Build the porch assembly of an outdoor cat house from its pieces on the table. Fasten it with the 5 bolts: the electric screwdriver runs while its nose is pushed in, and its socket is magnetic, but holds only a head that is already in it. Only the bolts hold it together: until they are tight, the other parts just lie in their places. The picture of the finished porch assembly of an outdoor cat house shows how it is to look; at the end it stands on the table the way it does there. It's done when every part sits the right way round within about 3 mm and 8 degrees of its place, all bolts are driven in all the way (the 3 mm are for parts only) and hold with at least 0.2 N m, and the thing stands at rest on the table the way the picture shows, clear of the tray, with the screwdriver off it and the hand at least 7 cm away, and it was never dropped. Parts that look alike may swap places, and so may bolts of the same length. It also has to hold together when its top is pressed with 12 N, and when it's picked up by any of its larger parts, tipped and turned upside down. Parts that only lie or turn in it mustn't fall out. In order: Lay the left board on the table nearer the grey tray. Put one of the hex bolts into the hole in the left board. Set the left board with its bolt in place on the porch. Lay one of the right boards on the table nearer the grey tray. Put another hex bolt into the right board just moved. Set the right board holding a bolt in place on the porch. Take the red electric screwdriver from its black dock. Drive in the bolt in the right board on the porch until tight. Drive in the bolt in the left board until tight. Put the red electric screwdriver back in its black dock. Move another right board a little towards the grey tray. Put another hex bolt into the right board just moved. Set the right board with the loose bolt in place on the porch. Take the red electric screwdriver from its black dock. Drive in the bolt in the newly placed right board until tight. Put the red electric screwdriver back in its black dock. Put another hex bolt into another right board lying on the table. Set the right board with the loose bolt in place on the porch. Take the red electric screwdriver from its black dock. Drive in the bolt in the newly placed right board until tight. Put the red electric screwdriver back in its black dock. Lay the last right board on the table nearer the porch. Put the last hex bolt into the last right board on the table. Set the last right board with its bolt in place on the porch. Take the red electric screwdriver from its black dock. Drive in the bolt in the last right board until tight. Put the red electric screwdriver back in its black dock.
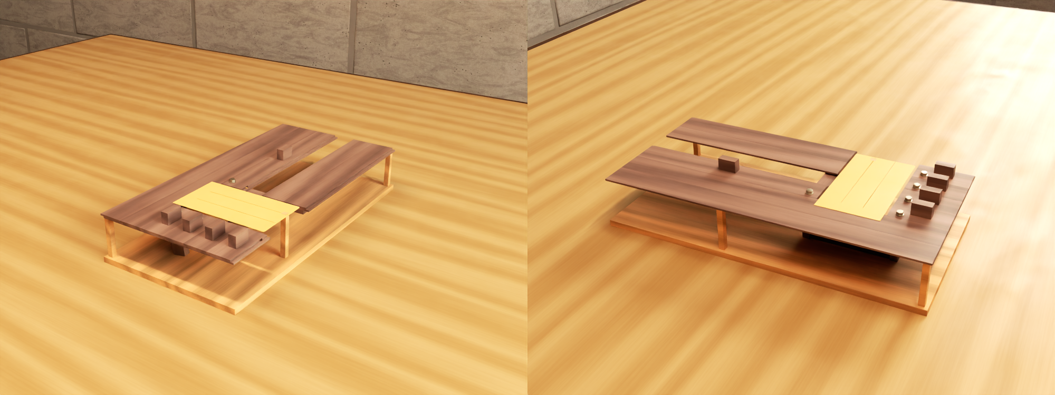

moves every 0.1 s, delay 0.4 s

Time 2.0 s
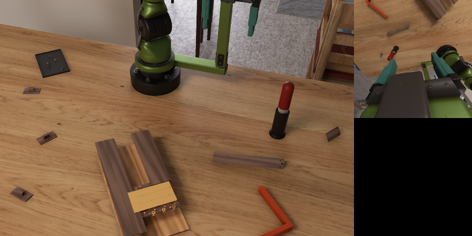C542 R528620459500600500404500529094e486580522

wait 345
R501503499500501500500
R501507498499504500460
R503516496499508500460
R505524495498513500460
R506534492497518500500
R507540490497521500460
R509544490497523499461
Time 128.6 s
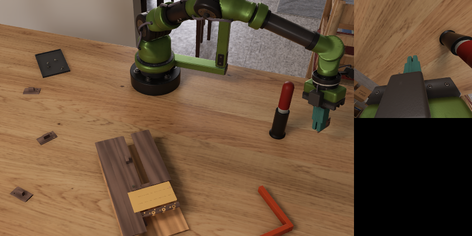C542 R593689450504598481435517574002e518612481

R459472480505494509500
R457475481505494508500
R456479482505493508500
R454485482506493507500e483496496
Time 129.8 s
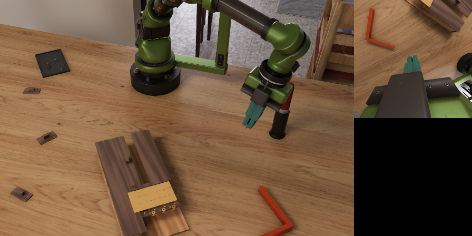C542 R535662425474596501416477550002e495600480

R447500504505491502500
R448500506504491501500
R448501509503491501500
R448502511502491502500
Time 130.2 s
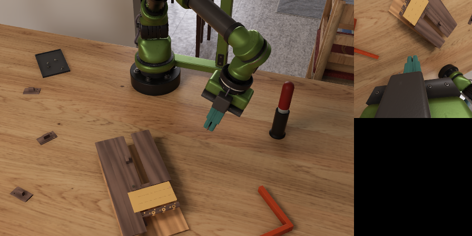C542 R512662423469595506412469536002e484596483

R449502513501491502500
R451504516501491502500
R453508518500490503500
R456514519499490504500
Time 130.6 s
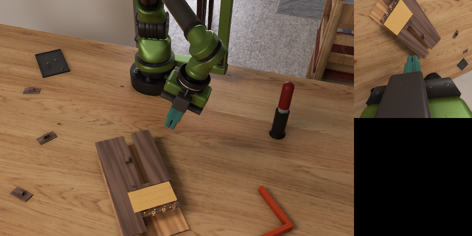C542 R492662425467594507409467524002e477592490

R459520520499491504500
R462526521499491505500
R465531522499492506500
R467534523499492507500
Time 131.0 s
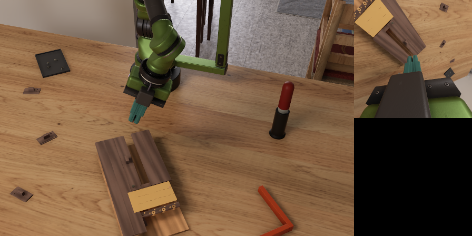C542 R468665433463593502408463509002e472585504

R469535523500492507500e493500502
R470535524500492508500
R473536526500493509500
R477535524500494508500
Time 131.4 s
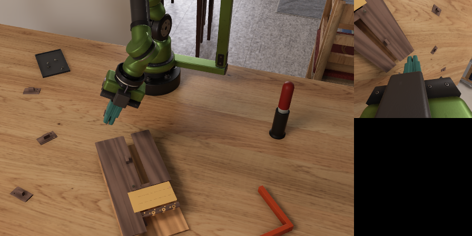C542 R451677442456590495410456498002e471583510

R481533521501494507500
R486528515501495505500
R492522509500497503500
R496517504
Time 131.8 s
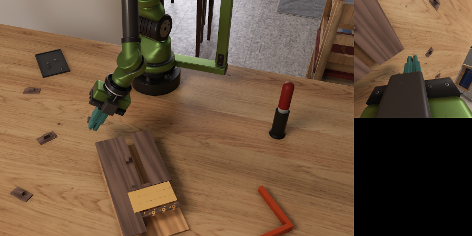C542 R440691451447584490417446489002e468584508

R499513501
R500509500
R499505500
R499503500
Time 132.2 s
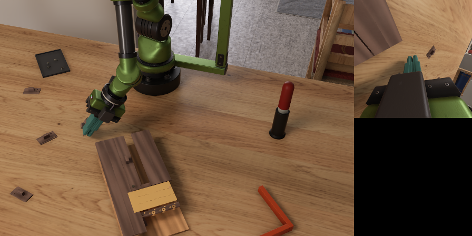C542 R433704458441580487422440483002e463589499

hold
hold
hold
hold
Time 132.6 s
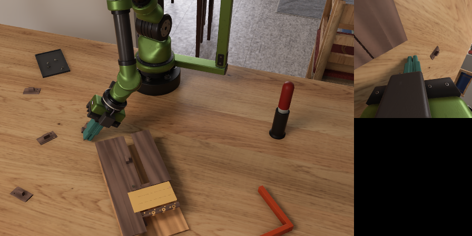C542 R433708458441580486422440483002e462590496

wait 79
R500500500500500501514
R500500500500500501510
R500500500500500500500
hold
hold
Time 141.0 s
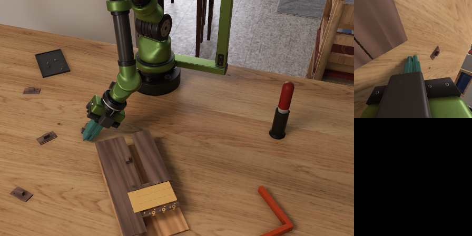C542 R433708458441580486422439483002e462590496

R501500500
R503500501
R506500501
R507500502
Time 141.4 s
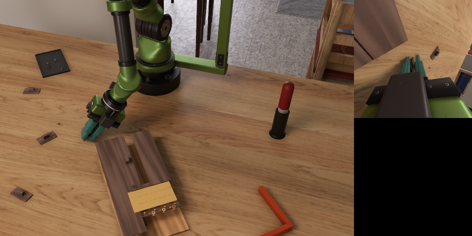C542 R433708458441580486422439483012e462590496

R509501502
R510498502
R509494503
R507490504500503499512
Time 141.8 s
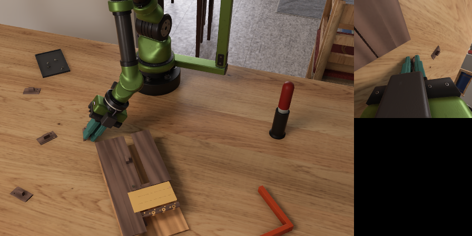C542 R435708459441579486422439483012e462590496

R504487506499507498500
R500485511498512496500
R495485517498519494500
R492487520497525493500
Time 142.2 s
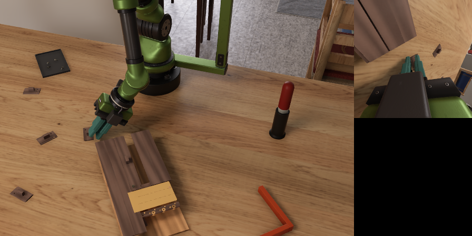C542 R439706460441580487422439483012e464589497

R491488523497528492500
R490489525497530492500
R490489524497531492500
R490490524497531493500
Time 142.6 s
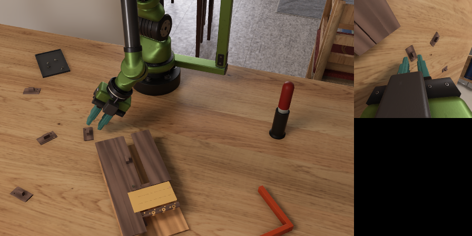C542 R438700467446584499416446508024e467584507

R491490524498531495500
R492490524499531496500
R492491524499531496500
R491492523499532497500
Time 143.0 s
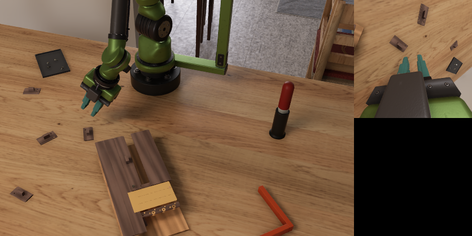C542 R434695476458590515421456543024e468583513

R491494523499532498500
R491497523499531499500
R490498522500531499500
R490499522500531500500
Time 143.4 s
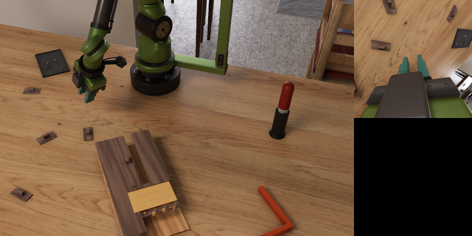C542 R430691486475592528446462575024e469582517

R491499522500531500500
R491499521501530501500
R491499521501530502500e489502504
R490499522501531503500
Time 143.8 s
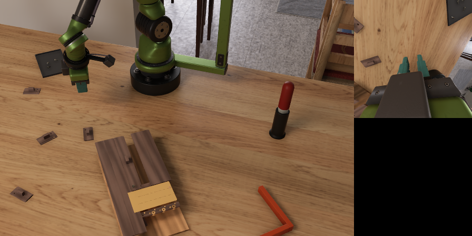C542 R426690496492593535486464592024e466582519

R490500522502531503500
R491500521502530503500
R490500521502530504500
R490500521502531504500
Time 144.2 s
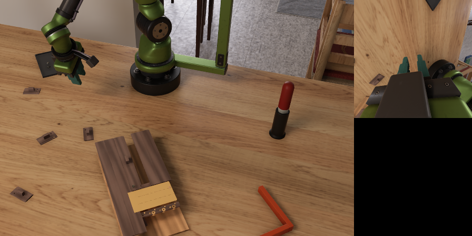C542 R421689506508593536535464586024e461583520

R488500520502531505500
R488500520502531505500
R489500520502530505500
R489500520502530506500
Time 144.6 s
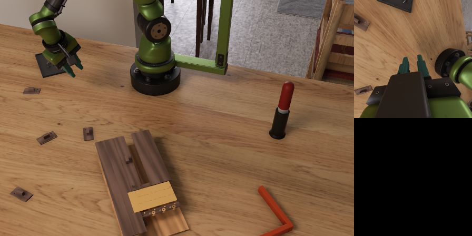C542 R417689515520593532572464560024e458583521

R488500520503530507500
R488501520503530507500e495502497
R488501520502530507500
R487502520502530507500
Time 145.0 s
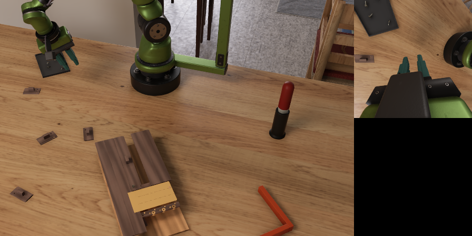C542 R413689523525594525591469526024e455584522

R487504521502530507500
R488506520502530507500e490504497
R487508519502530507500
R486510519502530508500
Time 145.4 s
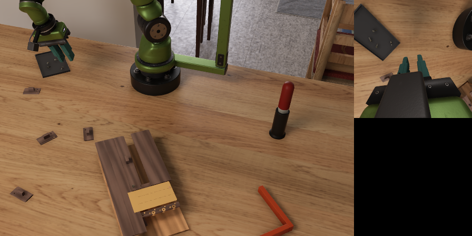C542 R407690532525595517596478481024e453585523

R487511521501531508500e488506498
R487510521501530508500
R486510520501530508500
R487511520501530508500e485509496
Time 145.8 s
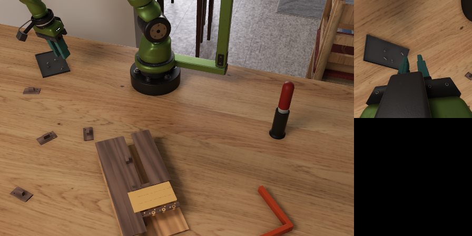C542 R401693541520598508575490435024e447587522

R487512520501530507500
R487512519500528507500
R489512517500525507500e485510498
R491512514501519506500
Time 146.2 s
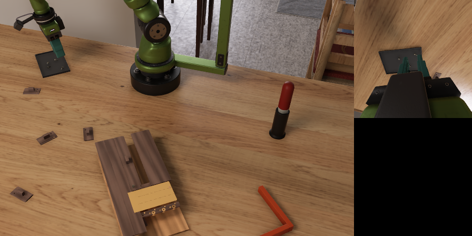C542 R396697549512599502544497410024e443589522

R494512508501513504500
R497510505500507502500
R499508501
hold
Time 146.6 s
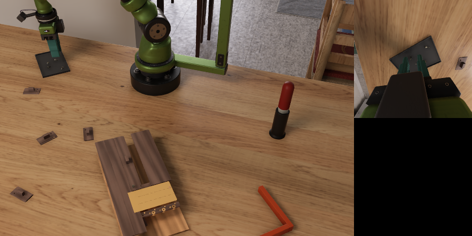C542 R390703557502600500504500400024e435595520

R500502499500500500500
hold
hold
hold
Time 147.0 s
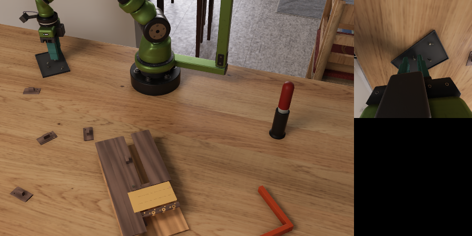C542 R389707558500600500497500400024e432597520

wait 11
R500500500500499500488e498502497
R500502500500497500500
R500504500500496500500e497503496
R501505500500495500500
R501505499e496504496
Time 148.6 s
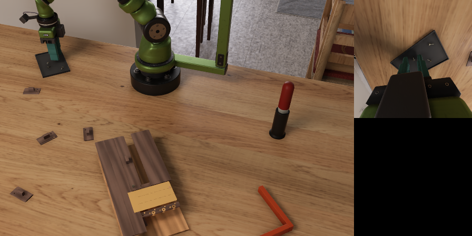C542 R389707558500600500497500400024e432597520

R500505500
R500506500
R500506500
R500505500
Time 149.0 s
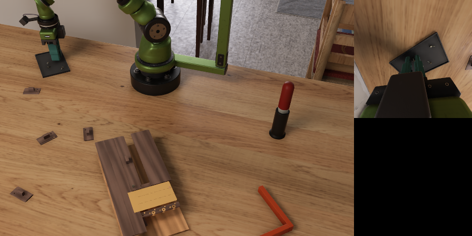C542 R389708558500600500503500400012e431598519

R500504500
R500500500
hold
hold
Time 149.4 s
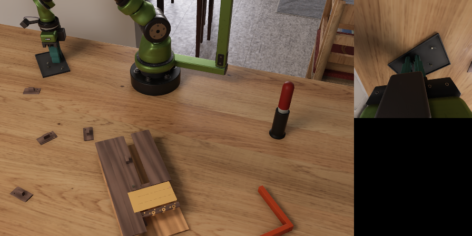C542 R390711558500600500503500400012e429600518

hold
hold
hold
R500500500500499500488
hold
R500500500500500500500
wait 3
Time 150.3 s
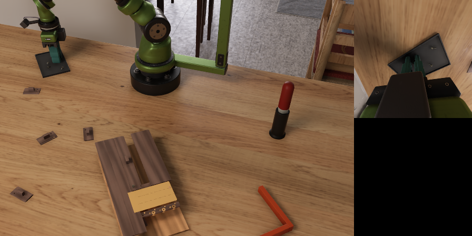C542 R390711558500600500504500400012e429600518

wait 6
R500498500
R500496501
R499494503500502500500
R498494505500505500500
